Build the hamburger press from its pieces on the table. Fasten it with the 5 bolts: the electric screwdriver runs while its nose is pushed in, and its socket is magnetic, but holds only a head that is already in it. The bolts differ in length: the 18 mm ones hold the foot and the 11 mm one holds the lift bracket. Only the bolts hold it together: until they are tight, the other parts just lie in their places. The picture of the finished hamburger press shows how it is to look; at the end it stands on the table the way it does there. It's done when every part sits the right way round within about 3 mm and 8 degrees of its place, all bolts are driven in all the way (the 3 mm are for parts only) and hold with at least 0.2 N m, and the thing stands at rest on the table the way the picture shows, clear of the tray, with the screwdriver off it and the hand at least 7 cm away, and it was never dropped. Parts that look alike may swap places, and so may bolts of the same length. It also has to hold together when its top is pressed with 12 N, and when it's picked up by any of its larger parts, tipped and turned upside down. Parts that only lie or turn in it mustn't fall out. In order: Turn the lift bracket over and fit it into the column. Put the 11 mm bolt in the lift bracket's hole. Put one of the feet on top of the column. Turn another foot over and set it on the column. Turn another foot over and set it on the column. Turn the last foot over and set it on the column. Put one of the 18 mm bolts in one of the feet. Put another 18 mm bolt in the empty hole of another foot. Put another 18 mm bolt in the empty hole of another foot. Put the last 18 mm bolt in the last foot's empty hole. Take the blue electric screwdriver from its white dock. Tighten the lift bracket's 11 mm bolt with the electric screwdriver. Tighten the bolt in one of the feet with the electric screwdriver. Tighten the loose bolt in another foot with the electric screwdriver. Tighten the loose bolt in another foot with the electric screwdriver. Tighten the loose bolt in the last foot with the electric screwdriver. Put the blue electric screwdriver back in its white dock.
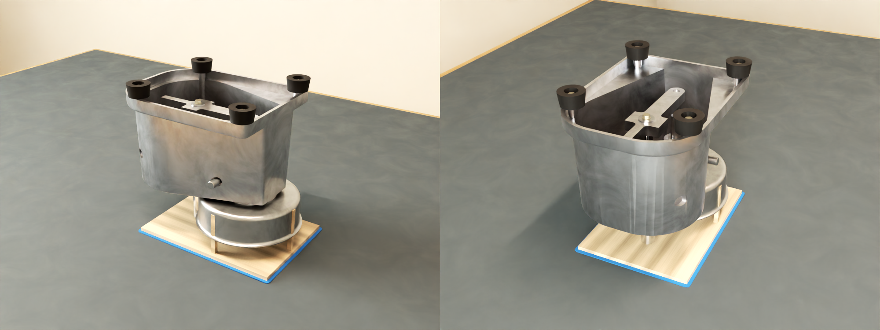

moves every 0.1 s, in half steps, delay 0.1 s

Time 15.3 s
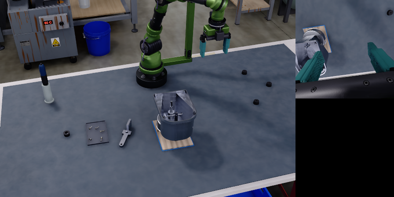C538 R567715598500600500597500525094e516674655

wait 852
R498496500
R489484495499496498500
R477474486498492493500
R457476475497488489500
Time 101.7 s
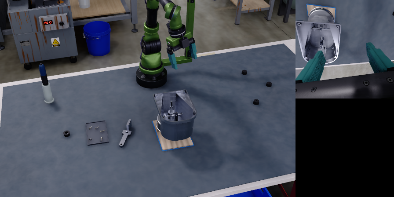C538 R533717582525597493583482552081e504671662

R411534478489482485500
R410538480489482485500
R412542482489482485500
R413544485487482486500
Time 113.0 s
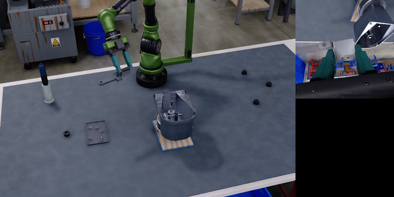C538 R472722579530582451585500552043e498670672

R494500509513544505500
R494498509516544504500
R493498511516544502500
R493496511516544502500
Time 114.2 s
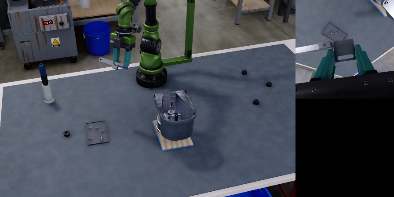C538 R468719587488598483583500444043e499670670

R495488511511552488500
R498488510509546488500
R498488510507540487500
R496490507506532491500
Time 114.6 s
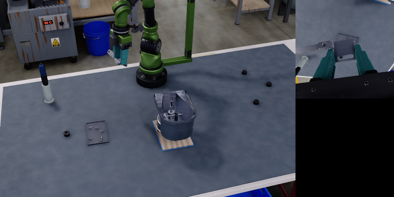C538 R467717589494600496554500416043e496670664

R497492503504526493500
R500494502503518495500
R500496502
R500500502500502500500
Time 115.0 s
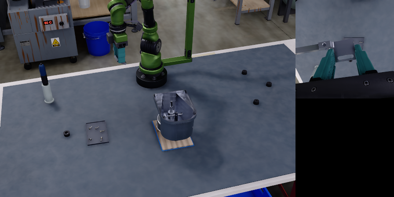C538 R467715590499600500535500406043e495671662

R500500500
hold
hold
hold
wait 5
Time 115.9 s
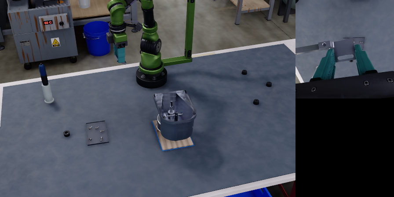C538 R466715590500600499535500406043e495671662

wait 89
R500498502
R499492504498504500500
R496496507495512497500
R490520514485524494500
R485550521477534492500
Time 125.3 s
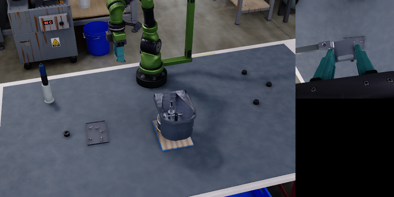C538 R466715592501600496529496404043e495670663

R482572522470542489500
R483586520467548484500
R483592520468550480500e518502552
R485596521468550478500
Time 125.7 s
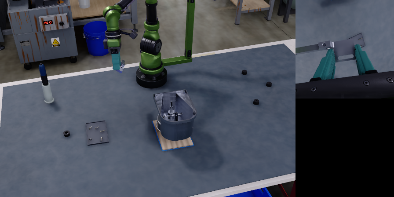C538 R462732596506596472494472404043e501670676

R485594519469548474500
R483592519468546470500
R486592517469544466500
R489594518472542464500
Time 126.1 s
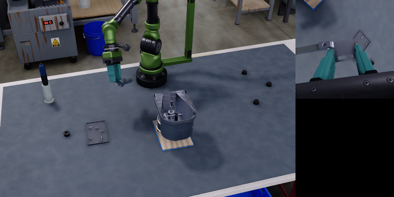C538 R459752600511584447454457422043e502670681

R492592515472538462500
R492588508473536460500
R492586506473536458500
R493584504474532456500
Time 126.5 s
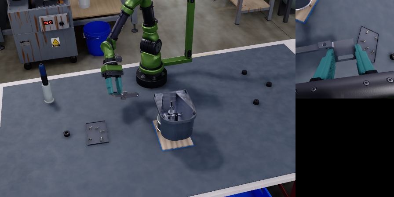C538 R457773603516567427423463449043e492670667

R495580503475528459500
R498576501477522461500e378596392
R498562501482516471500e405596415
R496546501489512479500e435578445
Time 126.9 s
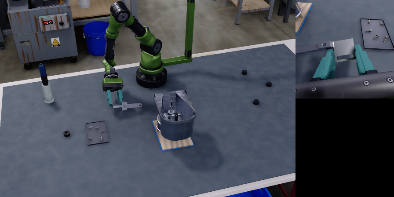C538 R457790604518547414406482471043e466685641

R498530500e465550467
R500520498
R502512500e497520481
R502508500498500500515
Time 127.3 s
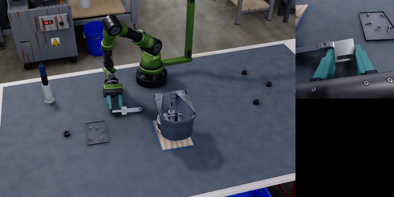C538 R456796603517543411404487475043e457697632

R500504500498500500513
hold
hold
hold
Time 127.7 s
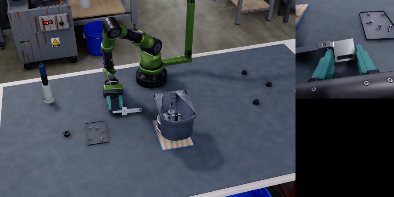C538 R456797604517542411404487475054e457699631

hold
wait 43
R500500502e505500495
R499494514e506500493
R496486526502498500500e509494498
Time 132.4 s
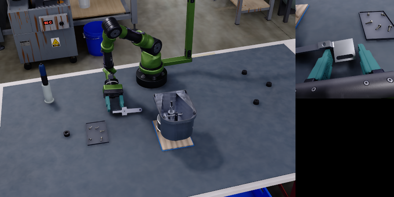C538 R456797604517542411404487475056e457699630

R495482530511496507500
R494482525521492513500
R497482522532486522500e585434515
R499480520541482526500
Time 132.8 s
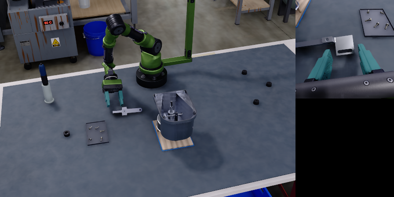C538 R455793609517550415406484471056e463694631

R501474515547478528500
R501470504549474528470
R500472492549472526500
R501476480550472523500
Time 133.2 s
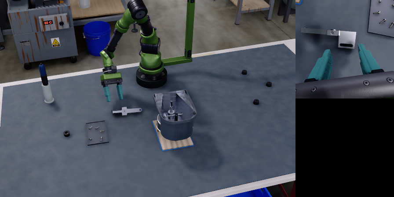C538 R455788613516578440416479449056e489678639

R503480472551470521500
R505486470551466519500e569524453
R506492468552466515500
R508496469553466509500
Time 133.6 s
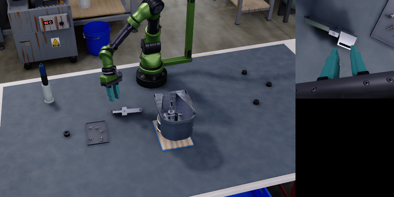C538 R455784607512597477434490425026e505678639

R508498469552464505500
R504500468553464503500
R504504468554466499500
R506508468553466494500
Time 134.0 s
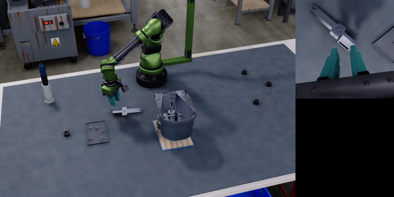C538 R456783600507598519456520412026e513690623

R505514472553468492500
R506520477554470489500
R506526485553472486500
R505528495549474485500
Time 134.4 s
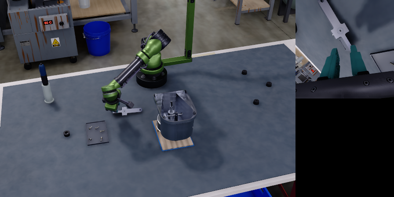C538 R458786594502581558480557421026e509706608

R501526504543480486500
R498520508536486486500
R499516506525490490500
R501512504516494494500
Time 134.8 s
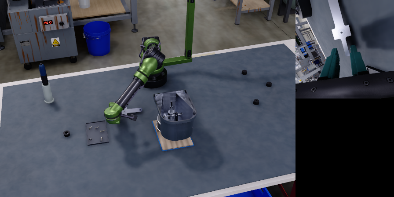C538 R458791594498558582498582442026e503722600

R501506502509498496500
hold
hold
hold
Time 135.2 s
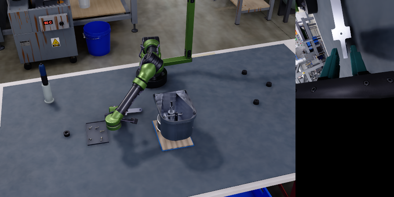C538 R458793595498551586503586449026e501726599

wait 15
R500500502500500500494
R500506510
R499510520
R499510520500502500504
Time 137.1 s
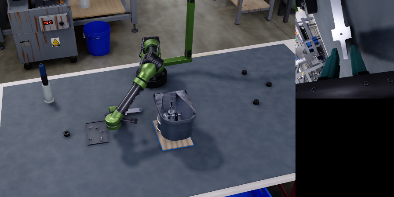C538 R458793596498551586503586449026e502726599

R500510516
R501508515
R499506512
R500506508
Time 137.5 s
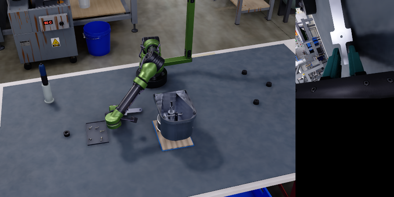C538 R458795600499551586502586449020e503725599

R500506508500500500480
hold
hold
hold
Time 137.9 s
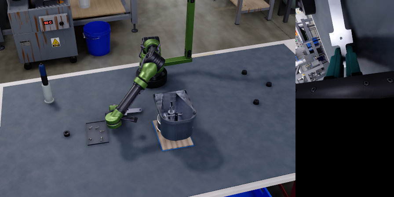C538 R458796601499551586502586449011e503725599

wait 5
Re489488503
hold
hold
hold
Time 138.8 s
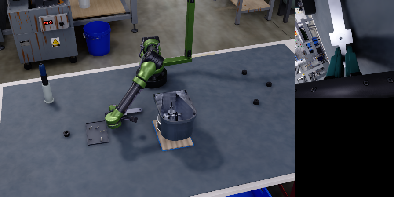C538 R458796601499551586502586449010e502723600

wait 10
R500498500
R500486500496498499500
R500474500491496496500
R502464499478494490500
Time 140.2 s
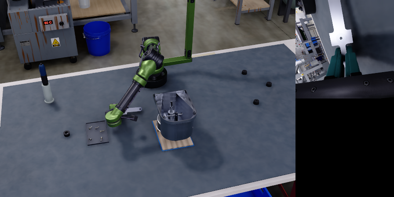C538 R458794601498553585503585447010e502722600

R503456497464490487500
R503444495453484482500
R509434490447480481500
R518426484445474480500
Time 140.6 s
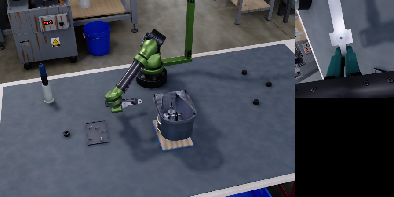C538 R459784600498576565518564426010e505703610

R530420479447468481500
R538414472453464482500
R541412467459462484500
R548418462466460486500
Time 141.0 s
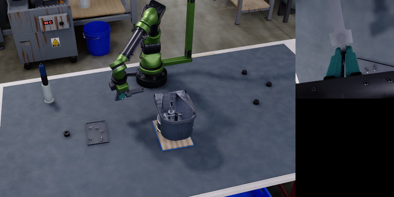C538 R465766595498595531545529415010e505681634

R556426458472458489500
R563432452480458491500
R569438445487458493500
R572448441493458494500
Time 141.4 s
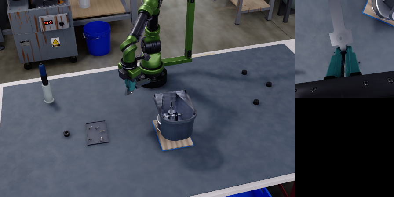C538 R478750585499599512571509430010e504673649

R574456442499458496500
R574466442503458497500
R574474442505458495500
R579480439508458494500
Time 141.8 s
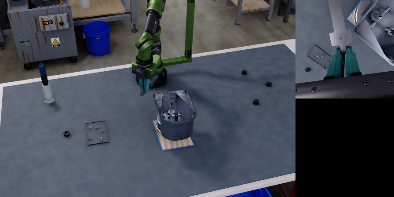C538 R494741572498599511590506457010e508676644

R579484437510458494500
R581492439512460495500
R578502443512460495500
R569510447509462496500
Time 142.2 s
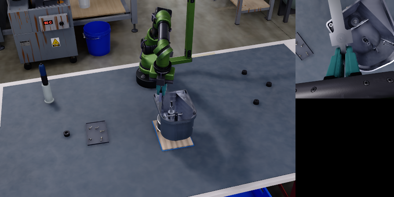C538 R512738559498598519599505487010e513686628

R559514451507466496500
R552526457507468496500
R543546467505468495500
R528558478505474495500
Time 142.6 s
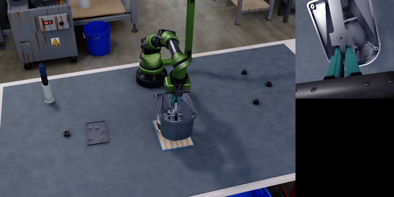C538 R524743549495597524599502514010e516703612

R515556489
R505550495
R504538499498500500500
R500524502
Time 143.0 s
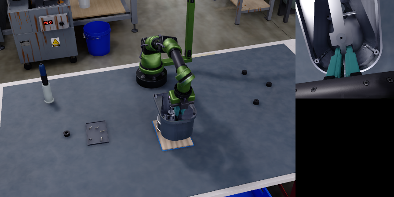C538 R527755547495597525598500522010e518709608

hold
R500500500
hold
hold
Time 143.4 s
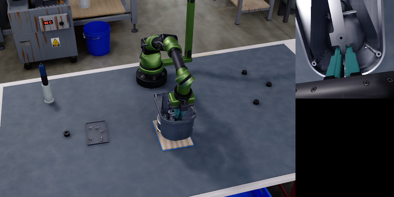C538 R527757547495597525598500522010e518707610

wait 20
R500502500
R500504500502500500500
R500508500
R500508500502502500500
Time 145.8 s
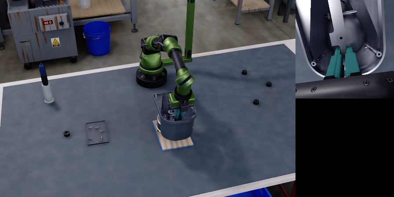C538 R527758547494597525598500522010e518708609

R500510500
R500508500
R500508500
R500506500
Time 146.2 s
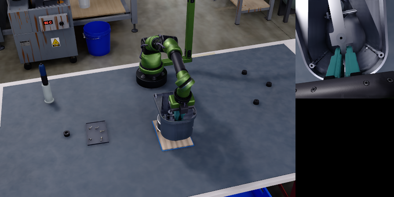C538 R527760547495596526598500521010e519709609

R500508500
R500508500
R500508500
R500506500
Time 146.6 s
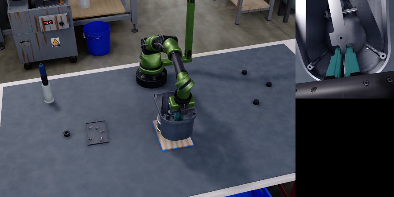C538 R527762547494596526598500521010e519709609

R501506502
R501508502
R500506500
hold
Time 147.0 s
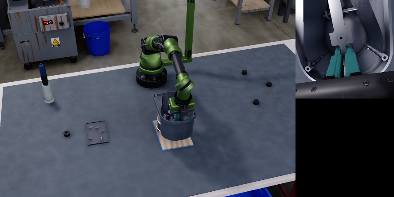C538 R527763547494596526598500521010e519708609

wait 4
R500502500500500500514
R500502500500500500508
hold
hold
hold
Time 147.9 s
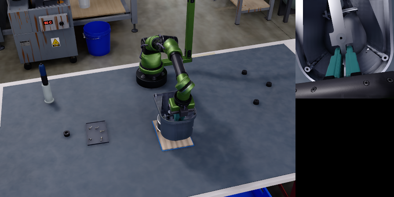C538 R527763547494596526598500521018e519709609

hold
hold
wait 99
R500494500
R500478500
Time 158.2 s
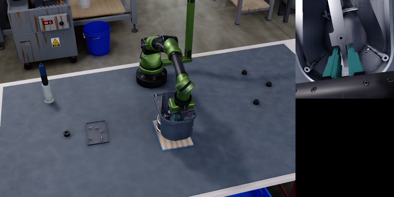C538 R527763547494596526598500521018e519709609

R498462500
R498452500
R491446502498506501500
R475444502495522503500
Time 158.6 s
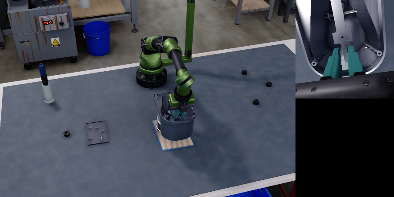C538 R527756547494596526598500521018e518709608

R452448505493538504500
R424464508491548504500
R404480512491552504500
R399494510491554504500
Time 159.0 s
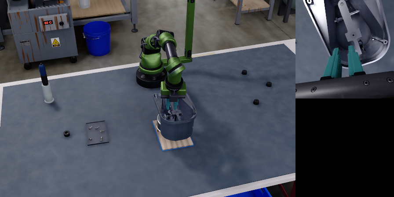C538 R517746548498598522600503496018e513702612

R402504507491556502506
R403516509491556502500
R401524511491556502500
R401530509492556500500
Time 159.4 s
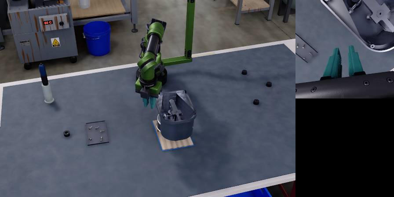C538 R495746550504599515590503456018e506693618

R401532509494556499500
R405532510495556497500
R407534510495556497500
R409538511497554497500
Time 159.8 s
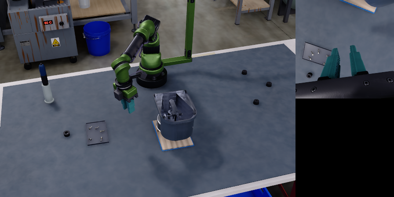C538 R474753552510599507563499422024e498692619

R411544509497554495500
R416552506498556493500
R420560505499556494500
R427566505500556492500
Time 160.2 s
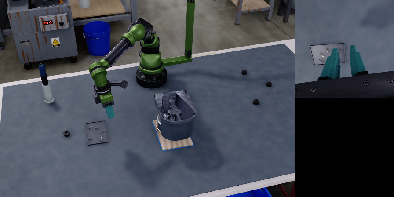C538 R454763554515599500525496403024e490695617

R433570504500554492500
R441578504500554490500
R452580505500552490500
R464574506500546490500
